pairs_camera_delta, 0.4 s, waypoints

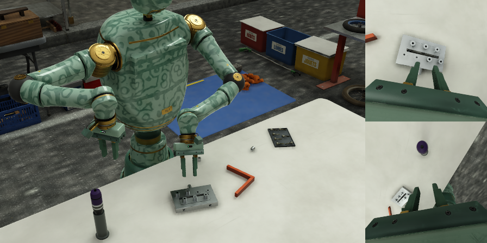R -244 110 1398, 1 84 53, -94 -18 30, 32. L 27 203 1616, 4 100 1, -97 4 -23, 32. Base. Camera 1132, -1 -84 -54

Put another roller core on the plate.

R: position x=+0 y=+0 z=+0 rotation rx=+0.0 ry=+0.0 rz=+0.0 | L: position x=+13 y=-37 z=+47 rotation rx=+4.2 ry=-35.8 rz=-0.4 | base forward=+0 left=+0 turn_left=+0.0
